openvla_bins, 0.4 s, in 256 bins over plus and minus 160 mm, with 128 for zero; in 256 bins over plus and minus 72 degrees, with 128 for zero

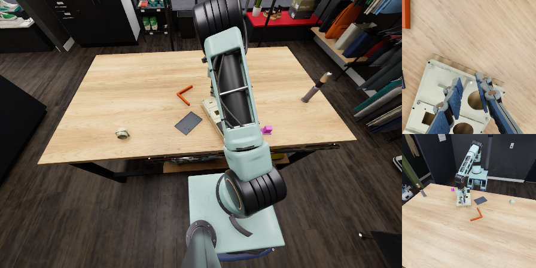R 80 -259 820, 0 50 86, 44 -77 45, 26. Base. Camera 1427, 0 -50 -87

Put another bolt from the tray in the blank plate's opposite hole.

128 127 126 128 128 128 48 128 128 128
